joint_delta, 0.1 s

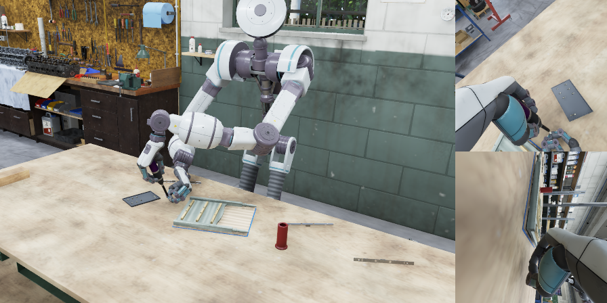R joints 26 34 -41 105 7 -25 -36, 674 -87 780, 82 -13 -55, 22 97 10, 0, tips 24 51 133, 28 66 135, 9 55 83. L joints 72 8 -54 74 43 -95 38, 744 -98 928, -44 4 -89, -88 19 44, 23, tips 21 -30 152, 34 -73 154, 8 -75 154. Torso joints 527. Base. Camera 1916 1053 1608, -78 -53 -33, -56 82 3

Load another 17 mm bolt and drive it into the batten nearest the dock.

R500500500501500499500501t500502499i500498499m500499500 L488505497512496504505485t502464487i497513495m499521489 B500500500
